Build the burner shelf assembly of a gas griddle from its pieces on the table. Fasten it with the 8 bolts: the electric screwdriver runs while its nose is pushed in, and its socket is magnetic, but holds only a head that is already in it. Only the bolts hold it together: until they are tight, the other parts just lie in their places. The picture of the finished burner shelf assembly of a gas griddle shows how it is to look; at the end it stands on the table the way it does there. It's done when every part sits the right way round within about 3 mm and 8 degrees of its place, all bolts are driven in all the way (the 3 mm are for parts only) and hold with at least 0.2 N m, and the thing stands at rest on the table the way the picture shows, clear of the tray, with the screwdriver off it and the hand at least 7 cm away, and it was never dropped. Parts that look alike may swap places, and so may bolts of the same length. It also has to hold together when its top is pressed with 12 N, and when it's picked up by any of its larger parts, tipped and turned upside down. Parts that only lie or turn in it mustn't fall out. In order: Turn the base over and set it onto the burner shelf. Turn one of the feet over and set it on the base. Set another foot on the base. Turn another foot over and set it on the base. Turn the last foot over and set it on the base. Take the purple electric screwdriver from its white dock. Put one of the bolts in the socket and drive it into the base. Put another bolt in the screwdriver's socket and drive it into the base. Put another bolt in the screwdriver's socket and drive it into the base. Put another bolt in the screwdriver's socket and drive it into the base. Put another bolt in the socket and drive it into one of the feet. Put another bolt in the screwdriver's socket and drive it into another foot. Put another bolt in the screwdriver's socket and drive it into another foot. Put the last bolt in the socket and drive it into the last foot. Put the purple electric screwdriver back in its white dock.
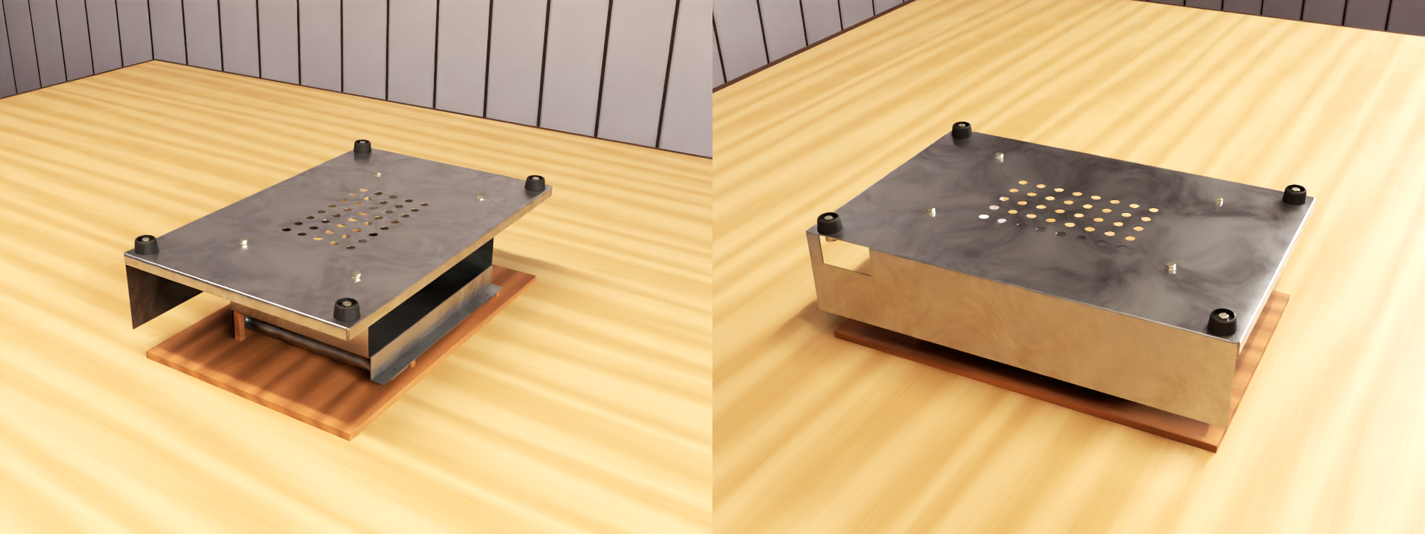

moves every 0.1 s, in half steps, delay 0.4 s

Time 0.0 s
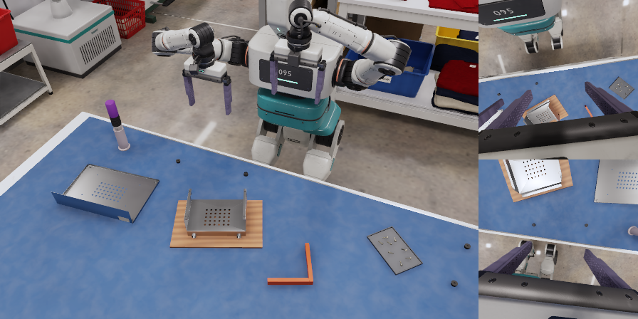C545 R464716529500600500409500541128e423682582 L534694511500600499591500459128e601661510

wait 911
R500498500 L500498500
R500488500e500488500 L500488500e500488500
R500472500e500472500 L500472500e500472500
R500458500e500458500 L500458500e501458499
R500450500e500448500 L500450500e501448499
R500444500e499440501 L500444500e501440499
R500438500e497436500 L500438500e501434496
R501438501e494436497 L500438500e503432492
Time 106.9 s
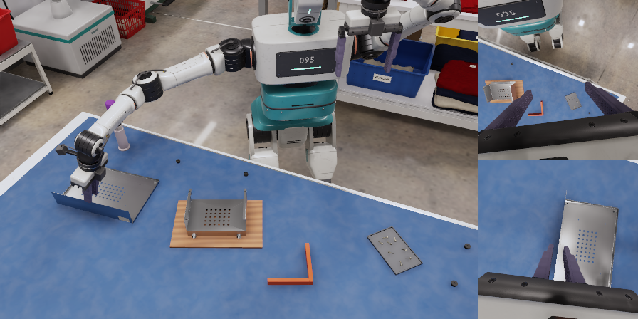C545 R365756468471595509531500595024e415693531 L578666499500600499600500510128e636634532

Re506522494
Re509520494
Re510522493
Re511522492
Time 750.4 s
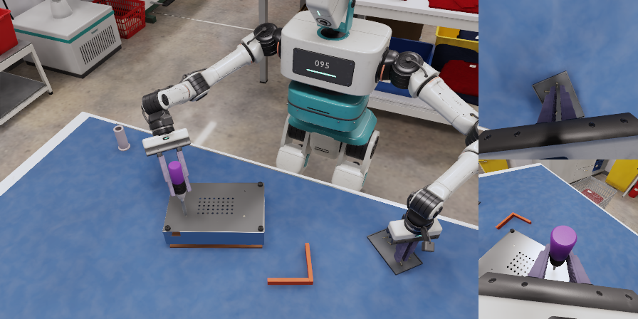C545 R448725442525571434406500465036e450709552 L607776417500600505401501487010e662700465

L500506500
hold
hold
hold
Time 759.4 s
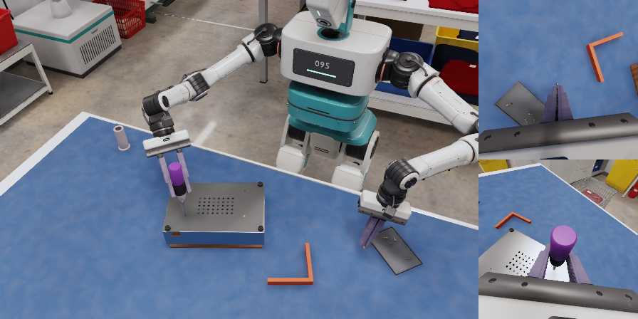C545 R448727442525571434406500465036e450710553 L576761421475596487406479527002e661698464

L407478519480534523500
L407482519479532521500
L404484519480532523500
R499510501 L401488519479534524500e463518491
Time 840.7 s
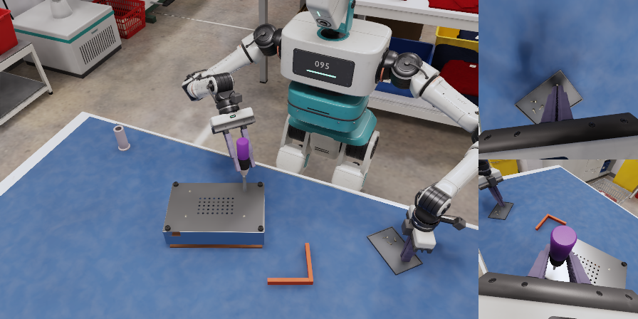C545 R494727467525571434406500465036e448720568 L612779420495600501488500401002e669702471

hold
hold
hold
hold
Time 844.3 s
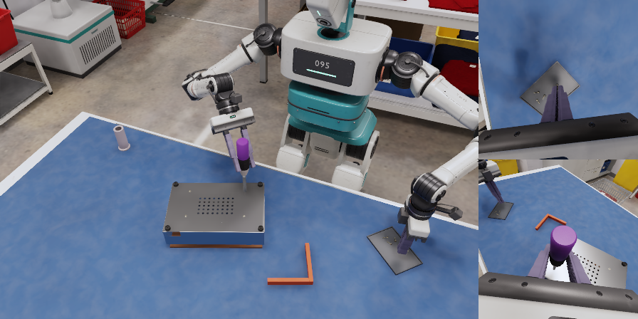C545 R494727467525571434407500465036e449720568 L607769422495600495475494403002e670699471

L405470524473564501500
L404472522472564503500e469502480
L404474522470564501500
L404474525470564501500
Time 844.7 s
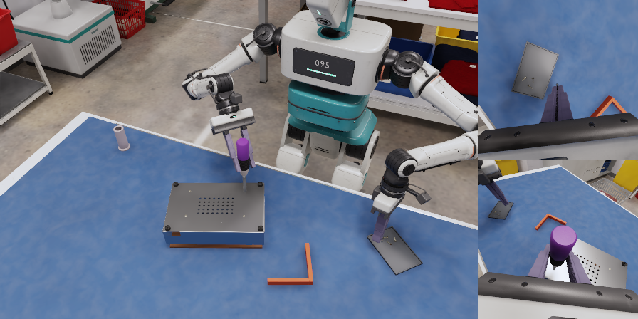C545 R494727467525571434407500464036e449719568 L587762427489597477434476429002e666699468

R500508500 L405476529473562501500
L406480531473562501500
L405484529472562503500
L404486531472564503500e460502486
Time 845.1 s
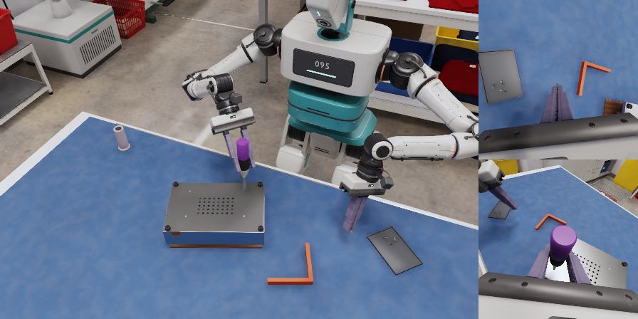C545 R494727467525571434407499464036e448720568 L566755431474590466410465475002e658701463

L404484531472564500500
L405484535472562500500
L406486539472562503500
L408490538472564503500
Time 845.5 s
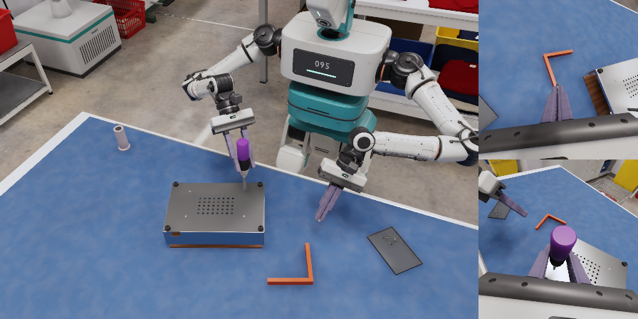C545 R494728467525571434407499465036e448720568 L544751438456582464411465527002e650703459

L409492536473564501500e451492490
L408494538473562501500
L412500536473560501500
L423512528477550503500
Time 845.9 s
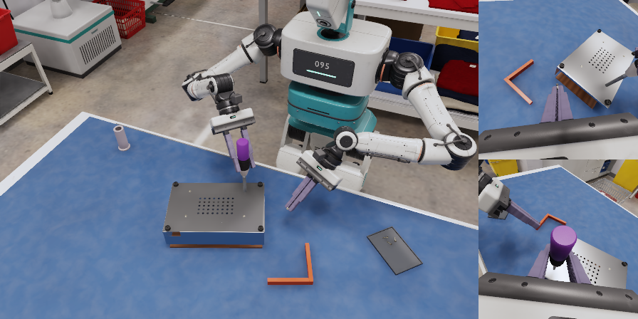C545 R494728467525571434406499465036e448720568 L523748446441575472436476573002e639703456

L440522519483538503500
L466528511490522501500e473504501
L486530503497508500500
L497522500
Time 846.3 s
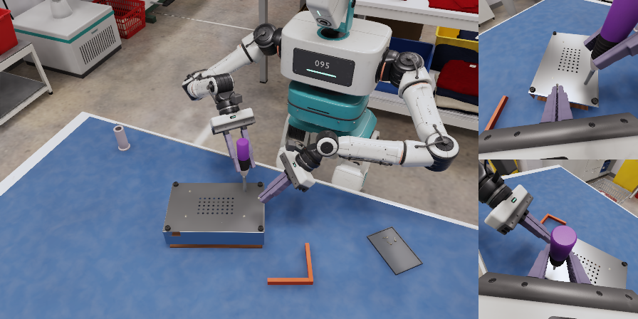C545 R494728467525571434406499465036e449720568 L503747454431571487476494597002e626702454

L501516499500500500500
L503510500
L503508500
hold
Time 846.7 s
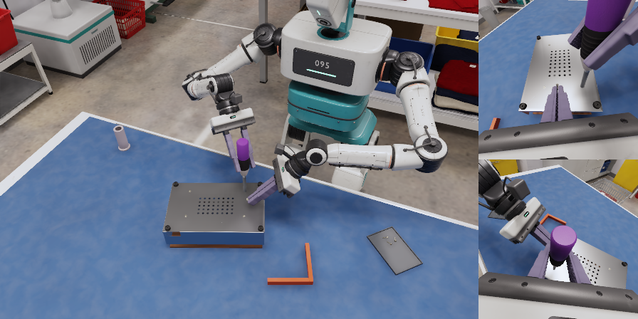C545 R494728467525571434407499465036e449720568 L497753456429570493490500600002e620703454

hold
hold
hold
hold
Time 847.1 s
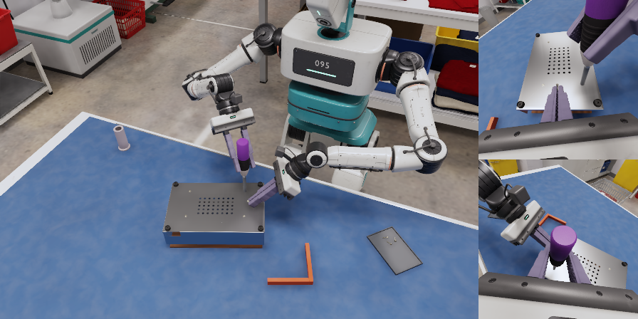C545 R494728467525571434407499465036e449720568 L497755456429570493490501600002e620705455

hold
hold
hold
hold
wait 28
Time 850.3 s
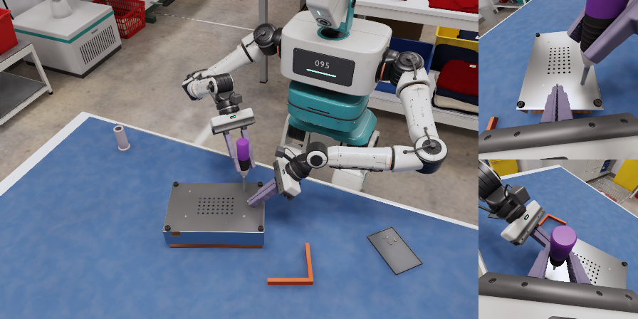C545 R494728467525571434407499465036e449720568 L497755456429570493490501600002e620705455

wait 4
R501500501
R501492501
R503486503
R501478504
R503462503
R503458497 L500498500
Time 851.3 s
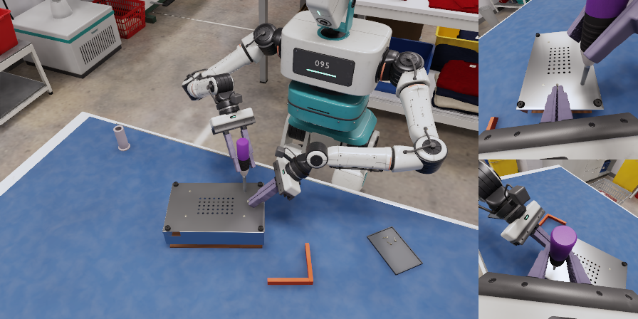C545 R494727467525571434406499465036e449720568 L497755456429570493490501600002e620705455

R507464493 L501488499
R516470487 L509476494501502504500
R540472472 L531470486506510514500
R562474455 L554470481508514523500
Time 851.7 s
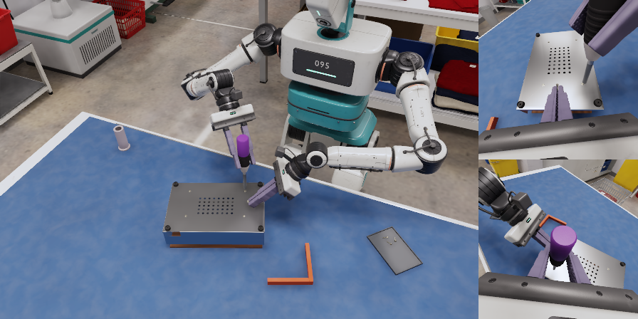C545 R495723467525571434407500465036e448718566 L497755456429570493490501600002e620705455

R575480448 L569478476510514530500
R578486451 L574486478507514533500
R574490455 L575496476501508535500
R567490457 L574504475498502535500
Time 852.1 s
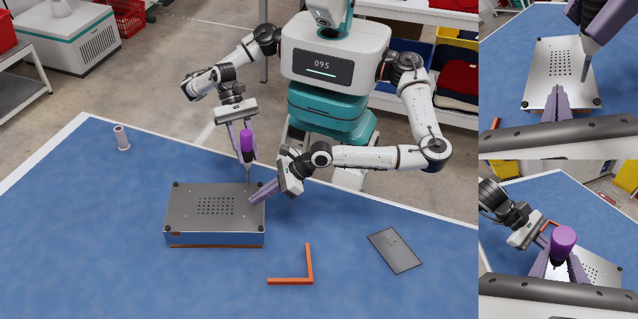C545 R499716464525571434407500465036e450714558 L500751455426567496493499600002e626703454

R565490458 L575510474497498534500
R567490457 L575516471494492531500e570558568
R570490454 L572520468493486532500e559556571
R572490451 L562520472493484527500
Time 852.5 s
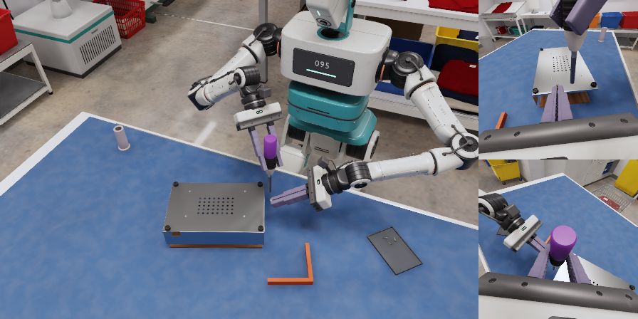C545 R516714453525572435406500465036e459711541 L516748450412547506503494600002e649708461

R571494452 L551520478494484520500
R553504465 L530514487497490511500
R530514479 L510506496499496504500
R510516490
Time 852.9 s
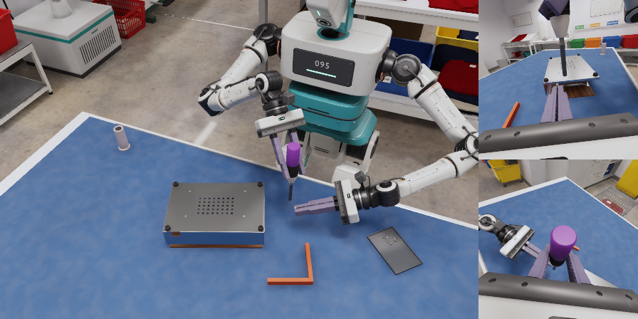C545 R531712443525572435406500465036e470708529 L532750443403524499499498600002e665720475

R501514499
R499510501
R500504503
R500502503
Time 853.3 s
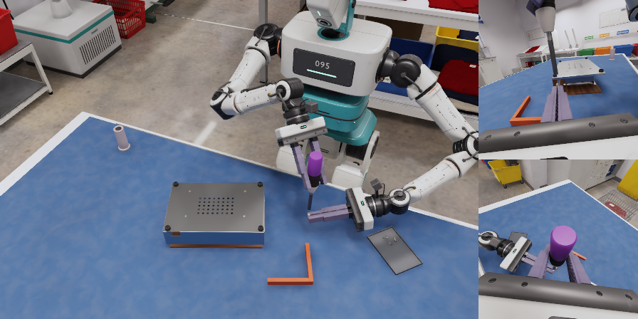C545 R543713434524571434406499465036e479706521 L540753440401515491491500600002e669727485

hold
hold
hold
L500498500
